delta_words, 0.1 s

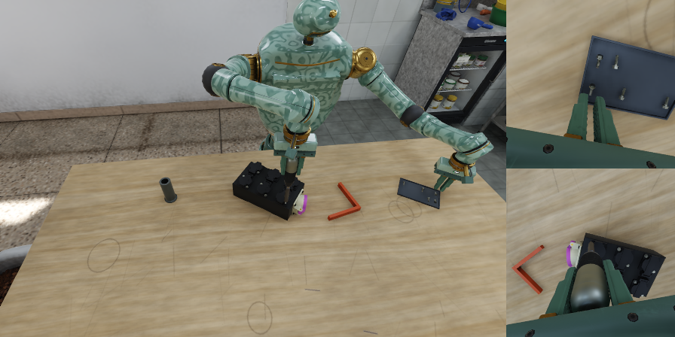R 115 552 525, 0 100 -4, -100 0 4, 34. L 723 759 636, 0 100 0, -88 -1 47, 9. Base. Camera 797, 0 72 69, 100 -1 0

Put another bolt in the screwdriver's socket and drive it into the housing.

R up 1 close 10 L down 9 tipaway 0 open 1
